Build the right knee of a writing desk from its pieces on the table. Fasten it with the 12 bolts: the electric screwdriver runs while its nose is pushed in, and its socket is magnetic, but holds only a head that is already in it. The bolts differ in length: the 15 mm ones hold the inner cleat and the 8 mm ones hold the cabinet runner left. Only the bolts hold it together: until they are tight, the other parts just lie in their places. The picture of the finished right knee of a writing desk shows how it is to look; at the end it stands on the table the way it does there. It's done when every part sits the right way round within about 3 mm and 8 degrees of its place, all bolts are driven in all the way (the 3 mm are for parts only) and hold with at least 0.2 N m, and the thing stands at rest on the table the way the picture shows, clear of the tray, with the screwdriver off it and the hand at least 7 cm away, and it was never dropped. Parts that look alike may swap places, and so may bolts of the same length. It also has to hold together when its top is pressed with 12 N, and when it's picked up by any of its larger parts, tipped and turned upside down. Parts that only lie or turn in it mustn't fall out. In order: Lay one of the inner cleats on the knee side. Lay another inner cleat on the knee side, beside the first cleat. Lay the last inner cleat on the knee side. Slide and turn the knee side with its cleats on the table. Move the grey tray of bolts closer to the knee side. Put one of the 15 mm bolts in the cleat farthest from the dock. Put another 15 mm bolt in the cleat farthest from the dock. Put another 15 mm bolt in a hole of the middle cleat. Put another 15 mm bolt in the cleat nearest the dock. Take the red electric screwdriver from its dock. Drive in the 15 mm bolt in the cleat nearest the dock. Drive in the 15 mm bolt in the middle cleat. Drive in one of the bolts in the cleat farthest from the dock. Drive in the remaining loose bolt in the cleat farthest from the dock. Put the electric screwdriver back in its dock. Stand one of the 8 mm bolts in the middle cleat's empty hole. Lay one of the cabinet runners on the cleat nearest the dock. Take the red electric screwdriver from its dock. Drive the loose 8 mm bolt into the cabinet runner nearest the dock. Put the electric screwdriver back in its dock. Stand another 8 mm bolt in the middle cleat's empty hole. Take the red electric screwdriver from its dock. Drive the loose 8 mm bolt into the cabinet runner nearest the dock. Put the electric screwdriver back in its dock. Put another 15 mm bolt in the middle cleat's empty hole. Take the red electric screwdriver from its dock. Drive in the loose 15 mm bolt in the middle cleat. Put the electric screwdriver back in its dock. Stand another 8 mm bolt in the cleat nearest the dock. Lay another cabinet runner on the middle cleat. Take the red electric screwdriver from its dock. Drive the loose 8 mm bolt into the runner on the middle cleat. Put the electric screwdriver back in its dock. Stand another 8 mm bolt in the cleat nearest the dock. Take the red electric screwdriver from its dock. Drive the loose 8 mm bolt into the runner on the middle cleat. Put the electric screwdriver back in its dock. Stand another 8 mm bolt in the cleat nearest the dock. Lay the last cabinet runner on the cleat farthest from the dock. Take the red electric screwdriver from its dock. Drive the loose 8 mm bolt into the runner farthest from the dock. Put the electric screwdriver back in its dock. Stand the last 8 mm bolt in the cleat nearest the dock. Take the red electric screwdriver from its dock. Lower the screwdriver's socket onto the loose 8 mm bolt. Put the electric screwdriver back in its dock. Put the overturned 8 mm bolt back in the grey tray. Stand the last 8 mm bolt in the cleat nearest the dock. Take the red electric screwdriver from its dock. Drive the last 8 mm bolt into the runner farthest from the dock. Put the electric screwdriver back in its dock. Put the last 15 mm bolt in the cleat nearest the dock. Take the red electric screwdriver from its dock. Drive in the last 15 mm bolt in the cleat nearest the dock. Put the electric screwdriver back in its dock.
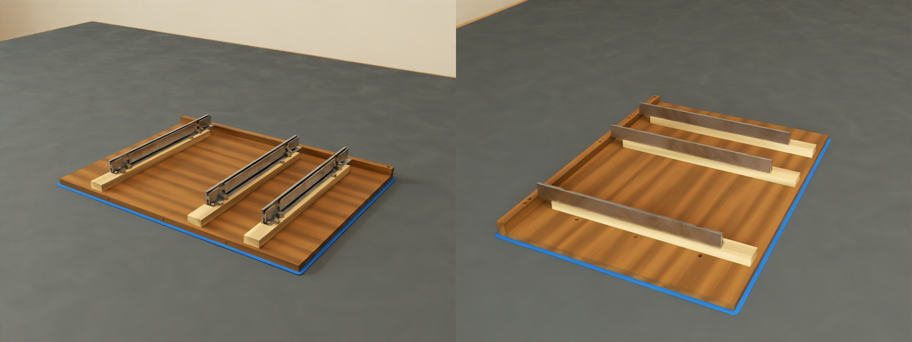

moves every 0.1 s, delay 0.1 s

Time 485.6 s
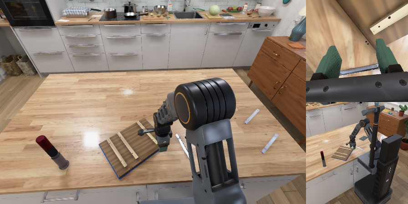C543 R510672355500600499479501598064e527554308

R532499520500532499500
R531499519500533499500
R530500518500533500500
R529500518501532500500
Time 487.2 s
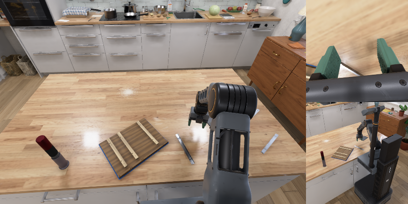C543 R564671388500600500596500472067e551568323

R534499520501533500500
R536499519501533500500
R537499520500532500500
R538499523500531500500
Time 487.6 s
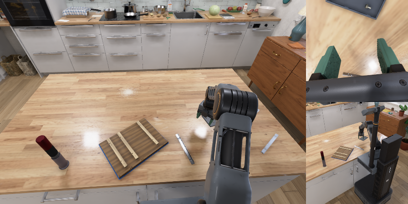C543 R579670397500600500571501430067e558576328

R538500525500527499500
R533501522500521499500
R525501516501512500500
R515500510501505500500
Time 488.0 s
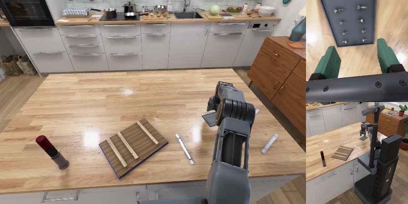C543 R594670407500600499537500407067e566592333

R506499505
hold
R500500500
hold
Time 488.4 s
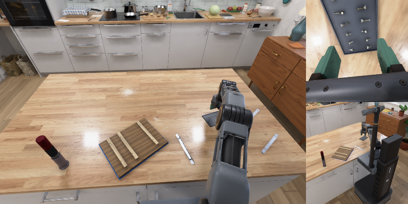C543 R598670410500600500533500406067e568598334

hold
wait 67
R500505500
R500514501
R500522501500499500500
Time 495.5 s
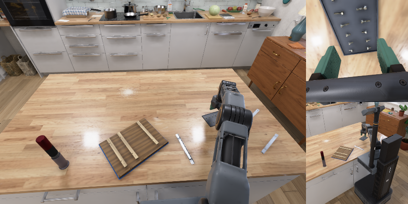C543 R598672410500600500533500406067e568598334

R500526502
R501524502
R501519501
R501512500
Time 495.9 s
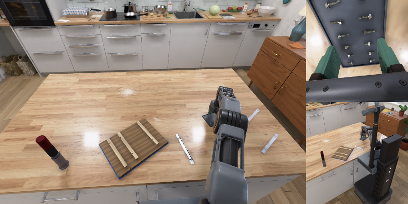C543 R598682410500600500534500406067e568606335

R501507500
R501504500
R501504500
hold
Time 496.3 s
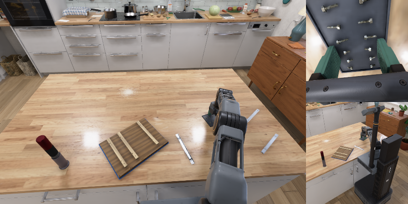C543 R599685410500600500534501406067e569608336

hold
hold
hold
R500501500
R500502500
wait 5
R500502500500500500527
hold
hold
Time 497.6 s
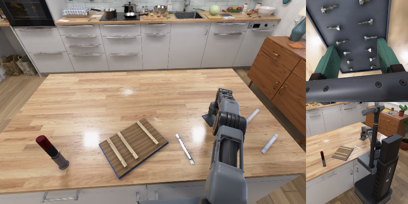C543 R599685411500600500534500406067e569609336

hold
hold
hold
hold
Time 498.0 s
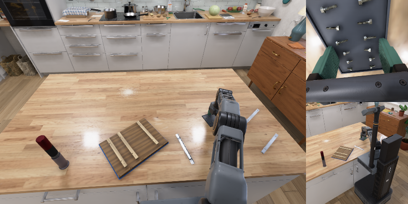C543 R599685410500600500534500406073e569609336

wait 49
R500501501
R501499501
R501497501
R500496501
R500494502
R500492502
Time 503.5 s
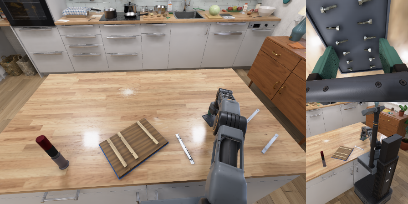C543 R599684410500600500534500406073e569608335

R500491501
R501492500
R501494500
hold
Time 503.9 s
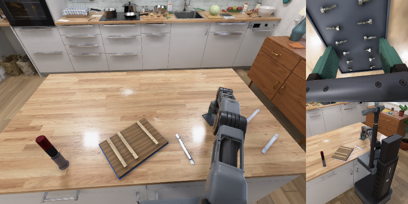C543 R599683410500600500534500406073e569608335

hold
hold
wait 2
R499496498
R498495496500499500500
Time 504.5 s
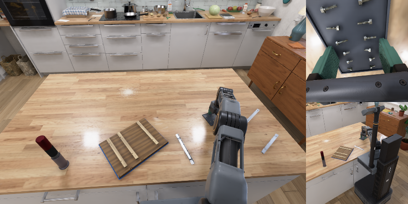C543 R599683410500600500534500406073e569608335

R498494493500497500500
R498494490500496499500
R497494485500495499500
R495493481501494500500
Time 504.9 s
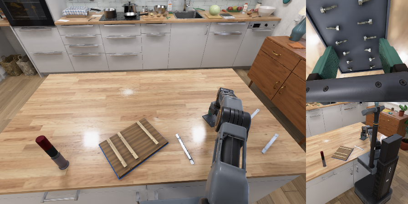C543 R598682407500600500538500408073e568602334

R493493476501492500500
R492494472500491500500
R491495469499490499500
R491497468500489499500
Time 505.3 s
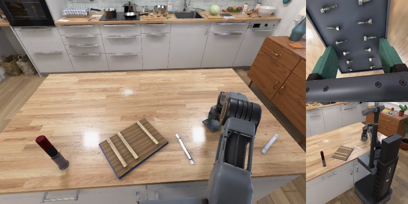C543 R595680396499600501550501413073e568587330

R491497466500488500500
R492497465499489500500
R492497465500489500500
R490497464500488500500
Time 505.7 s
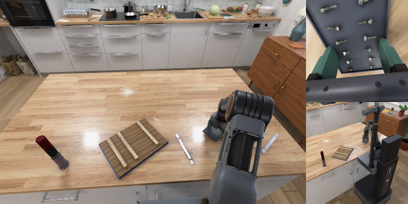C543 R591681381500600500564500423073e566575324

R489497465499488500500
R489497467499489500500
R490497469500490500500
R491497472500491500500
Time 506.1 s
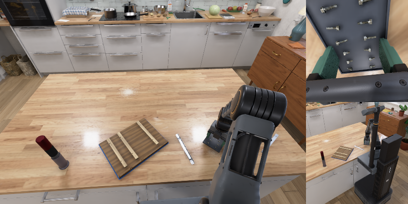C543 R587680366500600500577500436073e564566318

R492498475500492500500
R494498479500493500500
R496499483500494500500
R497501486500495499500
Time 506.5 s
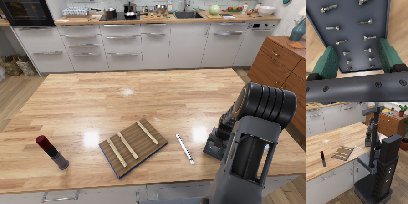C543 R584681356499600500584501446073e563561313

R498502490500497499500
R498501494
R499500498500499500500
R500501499
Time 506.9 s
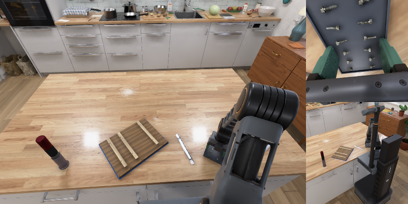C543 R583682352500600500586500449073e563560312

R501501500
R501500500
R500499500
hold
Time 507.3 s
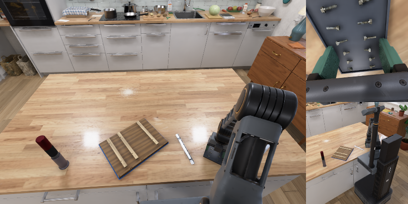C543 R583684352500600500587500450073e564561313

R499499500
hold
R500499501
hold
hold
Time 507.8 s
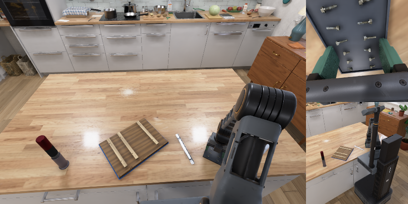C543 R583684353500600500586500450073e564562314

R501498500
hold
hold
hold
R500498500500501500491
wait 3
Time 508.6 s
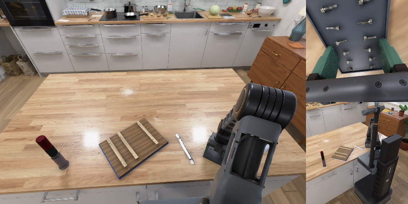C543 R583685353500600500586500449073e564562313

hold
R500500499500500500503
hold
hold
hold
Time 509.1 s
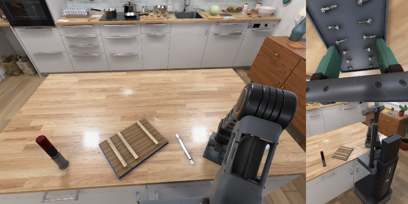C543 R583684353500600500586500449064e564562313

hold
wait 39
R500497500
R500491500e500491500
R500483500e501482501
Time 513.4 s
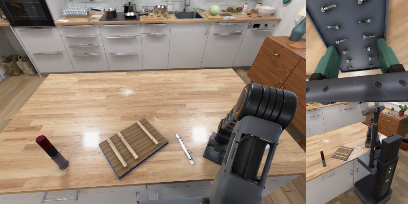C543 R583684353500600500586500449067e564561313

R500477501e501476502
R500473500e501472501
R500471500e501470501
R500472500e501471503
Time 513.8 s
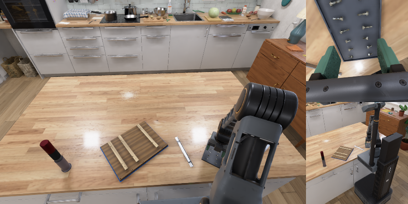C543 R583683353500600500586500449067e564561313

R500476500e502473504
R500482500e503478506
R500490500e503487506
hold
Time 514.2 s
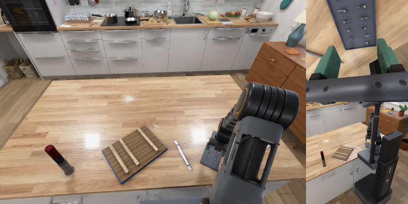C543 R583682353500600500586500449067e564561312

hold
hold
hold
hold
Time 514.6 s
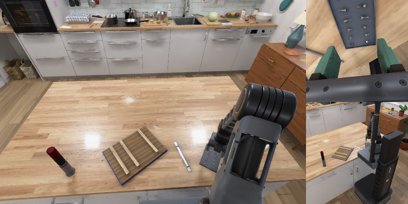C543 R583684353500600500586500449067e564562313

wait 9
R499501500500499500460
R498506503499498500460
R497510506496496499460
R497510506490489498460
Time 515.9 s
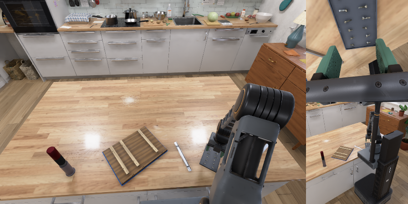C543 R583685353500600500587500450063e564563315

R497509504484481497460
R498508503481477496465
R499506503479476496500
R499504503479476496500
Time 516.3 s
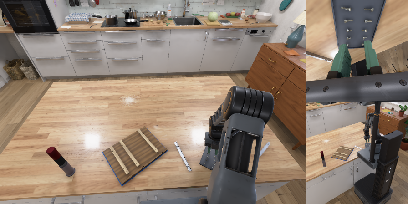C543 R582690355508597476597486479022e562570322

R499504503479476495500
R499504503479476495500
R500504503479476496500
R501504503479476496500
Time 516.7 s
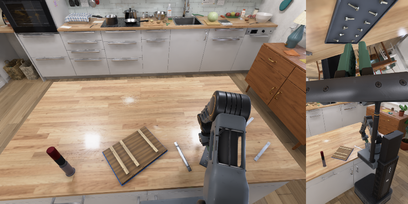C543 R581691357527584453596480521010e556580330

R501504504479475495500
R500504505479476495500
R500504506480477496500
R500505506481477496500
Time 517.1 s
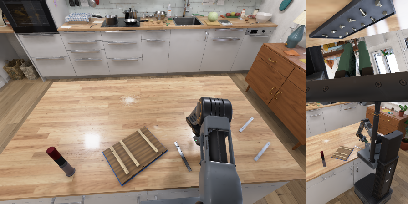C543 R582693359552565444580488559010e550591336

R499505507483479496500
R498506508488486498500
R497507508494493499500
hold
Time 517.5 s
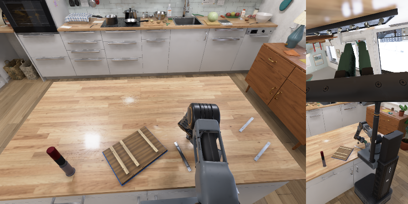C543 R581695362568550447561500579010e544600340

R499502501
hold
hold
hold
hold
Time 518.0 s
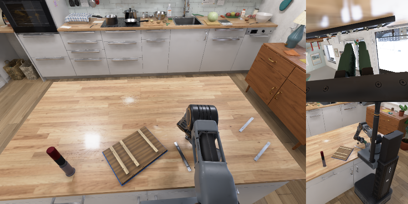C543 R581696363569550447561500580010e544602340

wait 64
R503500499
R509502494
R516504489
R521505485
